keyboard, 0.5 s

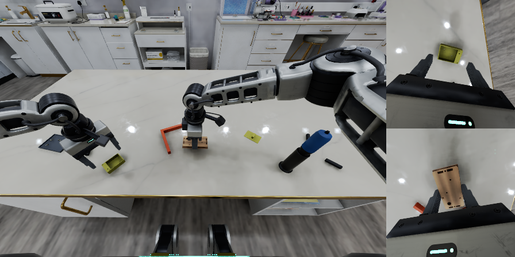R 7 422 314, 1 100 0, -3 0 -100, 49. L -310 401 234, 0 100 0, -61 0 -79, 82. Base. Head 0 48. Camera 1234, 0 74 67, 100 0 0

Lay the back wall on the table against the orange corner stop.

R> a3 f20 s3 e1 x10
